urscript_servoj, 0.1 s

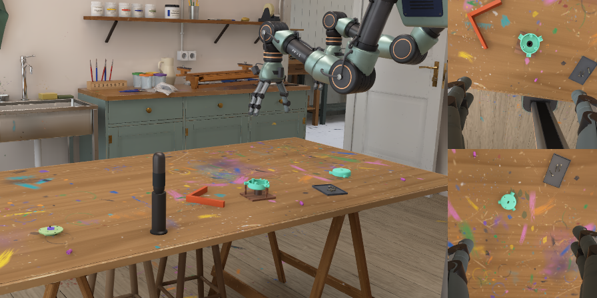R joints 36 -6 76 -5 -112 -88, 589 -196 348, 0 0 -100, 0 100 0, 126, tips 0 -75 146, 12 74 147, -12 74 147. L joints 15 -1 101 -1 -115 90, 481 231 303, 0 0 -100, 0 -100 0, 126, tips 0 75 145, 12 -74 147, -12 -74 147. Torso joints 945. Base. Camera -761 1510 553, 74 -64 -21, -65 -76 3
servoj([0.6304, -0.0993, 1.3203, -0.0850, -1.9510, -1.5434]) # right
rq_move(0) # right
set_thumb([0.000, -0.075, 0.146]) # right
set_index([0.012, 0.074, 0.147]) # right
set_middle([-0.012, 0.074, 0.147]) # right
servoj([0.2539, -0.0218, 1.7544, -0.0243, -2.0079, 1.5659]) # left
rq_move(0) # left
set_thumb([0.000, 0.075, 0.145]) # left
set_index([0.012, -0.074, 0.147]) # left
set_middle([-0.012, -0.074, 0.147]) # left
set_torso([0.945])
set_base([0.000, 0.000, 0.0000])

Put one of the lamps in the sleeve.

servoj([0.6330, -0.1018, 1.3151, -0.0889, -1.9491, -1.5430]) # right
servoj([0.2549, -0.0182, 1.7514, -0.0187, -2.0060, 1.5675]) # left
set_base([-0.007, 0.002, -0.0703])
